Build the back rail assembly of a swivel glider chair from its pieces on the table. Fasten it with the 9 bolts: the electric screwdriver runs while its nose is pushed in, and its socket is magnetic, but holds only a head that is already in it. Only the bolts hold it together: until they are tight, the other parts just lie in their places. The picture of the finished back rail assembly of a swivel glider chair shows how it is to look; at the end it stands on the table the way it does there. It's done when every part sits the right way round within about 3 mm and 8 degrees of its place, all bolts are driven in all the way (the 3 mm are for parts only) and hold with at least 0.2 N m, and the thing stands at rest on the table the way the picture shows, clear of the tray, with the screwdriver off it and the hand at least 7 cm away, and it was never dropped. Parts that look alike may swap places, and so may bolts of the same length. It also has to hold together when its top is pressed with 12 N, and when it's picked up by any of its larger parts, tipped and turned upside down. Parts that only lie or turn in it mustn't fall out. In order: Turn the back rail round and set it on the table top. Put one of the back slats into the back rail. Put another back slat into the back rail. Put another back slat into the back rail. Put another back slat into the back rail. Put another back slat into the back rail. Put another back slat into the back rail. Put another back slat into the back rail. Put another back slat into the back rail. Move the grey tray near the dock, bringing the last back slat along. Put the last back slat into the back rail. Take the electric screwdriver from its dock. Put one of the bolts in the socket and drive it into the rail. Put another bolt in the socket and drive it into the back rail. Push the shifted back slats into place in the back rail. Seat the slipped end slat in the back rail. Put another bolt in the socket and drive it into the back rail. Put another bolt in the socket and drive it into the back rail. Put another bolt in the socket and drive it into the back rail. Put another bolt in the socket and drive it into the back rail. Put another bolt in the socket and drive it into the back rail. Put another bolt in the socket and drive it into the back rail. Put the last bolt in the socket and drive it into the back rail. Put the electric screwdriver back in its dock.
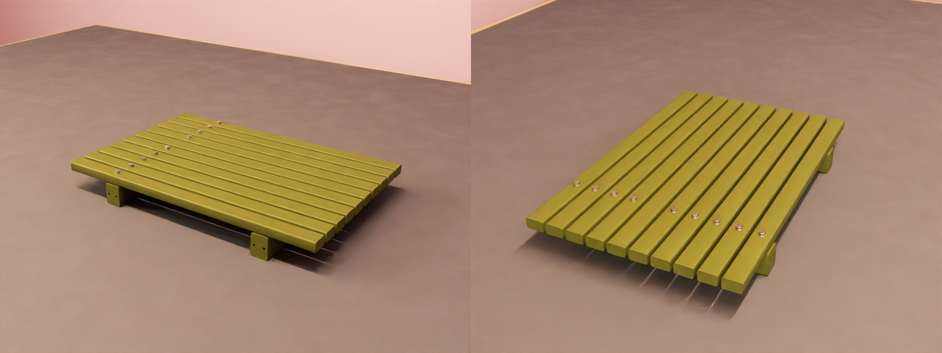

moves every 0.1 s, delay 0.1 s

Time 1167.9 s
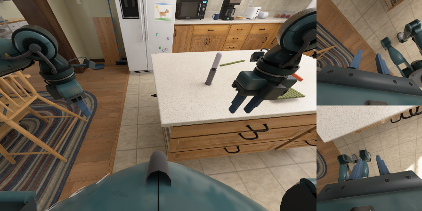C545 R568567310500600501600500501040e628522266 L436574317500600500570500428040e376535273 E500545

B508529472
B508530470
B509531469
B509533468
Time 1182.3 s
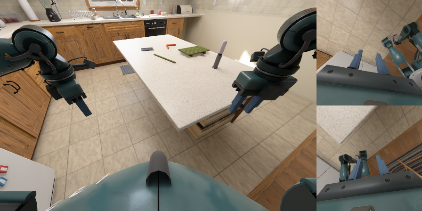C545 R568567310500600501600500501040e628522266 L436574317500600500570500428040e376535273 E500545

B513540437
B513540438
B512539439
B512538439
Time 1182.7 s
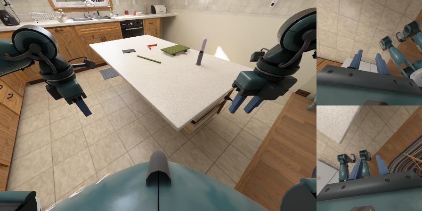C545 R568567310500600501600500501040e627522263 L436574317500600500570500428040e376535277 E500545

B512538440
B511537442
B510536444
B510535445
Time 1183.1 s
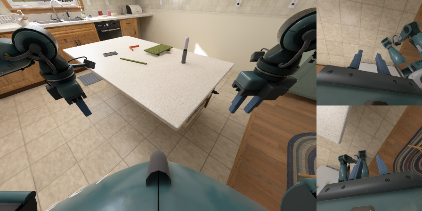C545 R568567310500600501600500501040e627522263 L436574317500600500570500428040e376535276 E500545

B510534447
B510533449
B510531451
B509530454
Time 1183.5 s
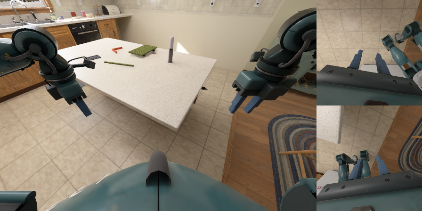C545 R568567310500600501600500501040e628522266 L436574317500600500570500428040e377535273 E500545

B508528456
B507526460
B507524463
B506522466
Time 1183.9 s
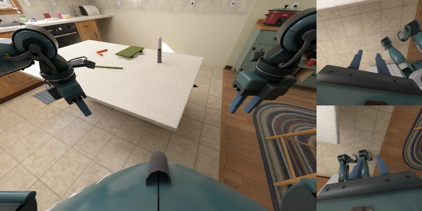C545 R568567310500600501600500501040e628522264 L436574317500600500570500428040e376535276 E500545

B506520469
B505517472
B504515476
B503513480
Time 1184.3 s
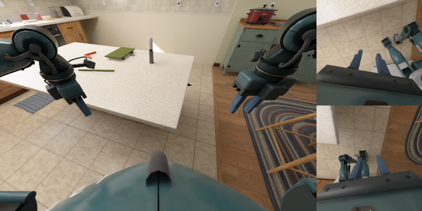C545 R568567310500600501600500501040e628522265 L436574317500600500570500428040e376535275 E500545

B503511483
B502509486
B502506491
B501503495
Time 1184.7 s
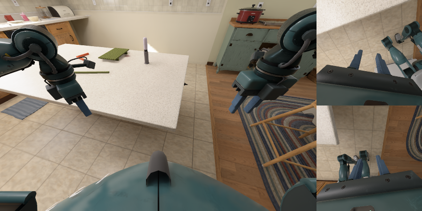C545 R568567310500600501600500501040e628522265 L436574317500600500570500428040e376535274 E500545

hold
hold
hold
hold
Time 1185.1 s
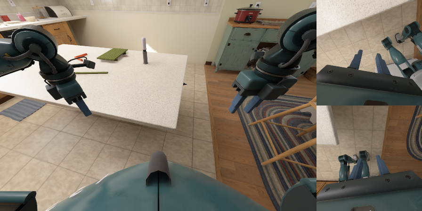C545 R568567310500600501600500501040e628522266 L436574317500600500570500428040e376535274 E500545

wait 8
B500502498
B499505496
B499508494
B499511492
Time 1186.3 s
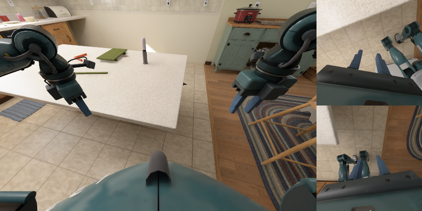C545 R568567310500600501600500501040e628522265 L436574317500600500570500428040e376535274 E500545

B499513490
B499515488
B498518486
B498520484
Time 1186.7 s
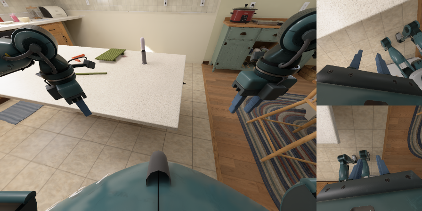C545 R568567310500600501600500501040e627522265 L436574317500600500570500428040e376535274 E500545

B498522483
B498524481
B498526480
B498528478
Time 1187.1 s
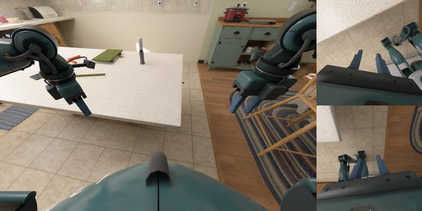C545 R568567310500600501600500501040e627522264 L436574317500600500570500428040e375535274 E500545

B498530477
B497532475
B497534474
B497535473
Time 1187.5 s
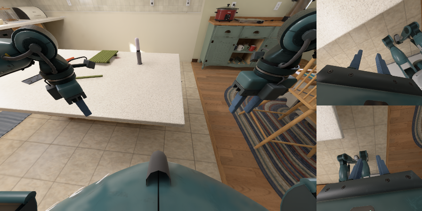C545 R568567310500600501600500501040e627522264 L436574317500600500570500428040e375535275 E500545

B498536472
B498537471
B497538470
B497539470
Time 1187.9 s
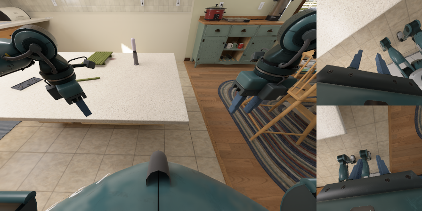C545 R568567310500600501600500501040e627522264 L436574317500600500570500428040e375535275 E500545

B497540469
B497540469
B497540468
B497540468
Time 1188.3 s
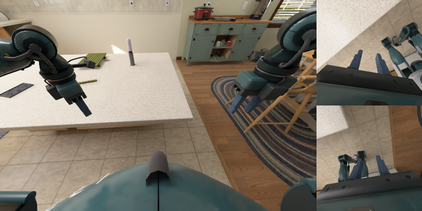C545 R568567310500600501600500501040e628522266 L436574317500600500570500428040e377535273 E500545

B497541468
B497541469
B497540469
B497540469
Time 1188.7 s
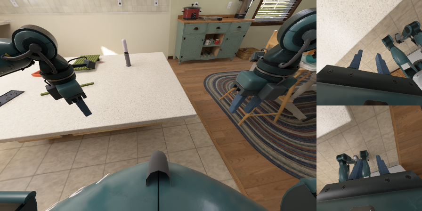C545 R568567310500600501600500501040e628522266 L436574317500600500570500428040e377535274 E500545

B497539469
B497539470
B497538471
B497536472
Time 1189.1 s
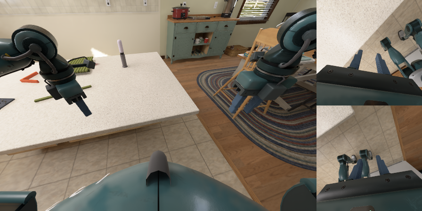C545 R568567310500600501600500501040e628522266 L436574317500600500570500428040e376535273 E500545

B497535473
B498533474
B498532475
B498530476
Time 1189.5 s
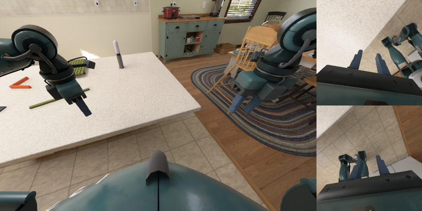C545 R568567310500600501600500501040e628522266 L436574317500600500570500428040e377535274 E500545

B497529477
B497527479
B498525481
B498523482
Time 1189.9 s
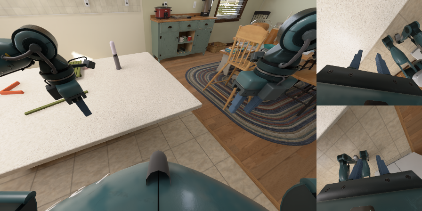C545 R568567310500600501600500501040e628522266 L436574317500600500570500428040e377535273 E500545

B498521484
B498518486
B499516488
B499513489
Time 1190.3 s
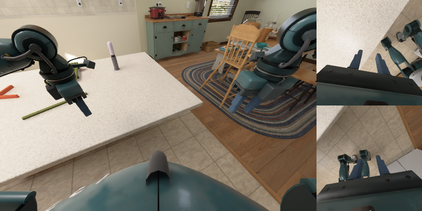C545 R568567310500600501600500501040e629522266 L436574317500600500570500428040e377535274 E500545

B499511491
B499508493
B500506495
B500504497
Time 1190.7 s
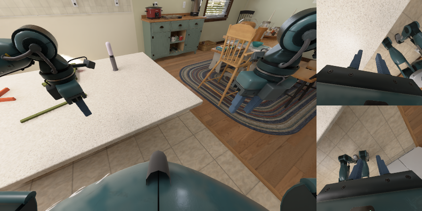C545 R568567310500600501600500501040e628522266 L436574317500600500570500428040e376535274 E500545

hold
hold
hold
hold
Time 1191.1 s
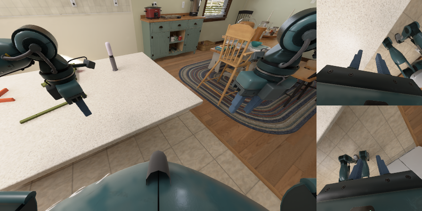C545 R568567310500600501600500501040e628522266 L436574317500600500570500428040e377535273 E500545

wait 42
L495501501
L484505503
L471509505
L460511508
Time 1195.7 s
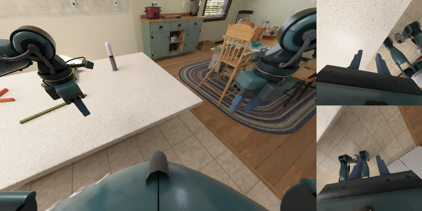C545 R568567310500600501600500501040e628522266 L433575317500600500570500428040e375535272 E500545

L453513510
L450515510
L450516509
L450515509
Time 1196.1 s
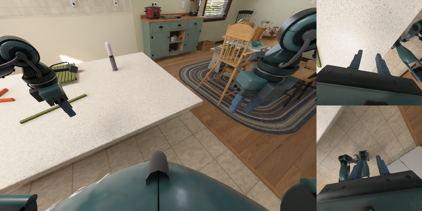C545 R568567310500600501600500501040e628522266 L412581322500600500570499428040e370539259 E500545

L451515510
L451515511
L451515511
L450514511
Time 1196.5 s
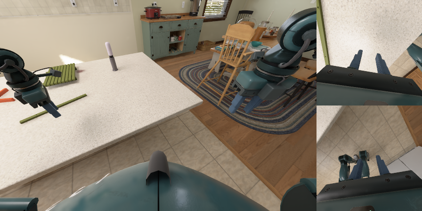C545 R568567310500600501600500501040e628522266 L393587325500600500570499428040e369540255 E500545

L451514510
L451513511
L451513511
L451513512e504499514
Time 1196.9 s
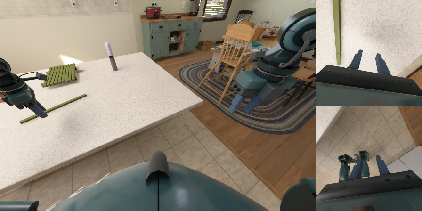C545 R568567310500600501600500501040e628522266 L369594330500600499570499428040e369542256 E500545

L452514512
L452513511
L456512510500499500500
L466508509
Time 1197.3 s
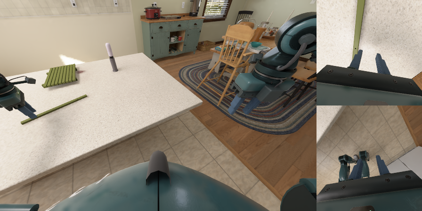C545 R568568310500600501600500501040e629522266 L348601335501600499570499428040e373544266 E500545

L477505507
L489502504501500501500
hold
hold
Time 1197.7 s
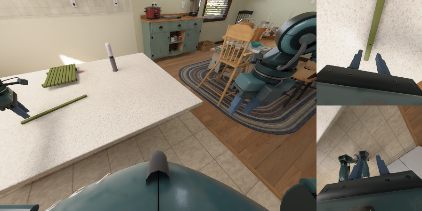C545 R568568310500600501600500501040e629522266 L339603337501600500570499429040e375545271 E500545

hold
hold
hold
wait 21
L500503500500500500503
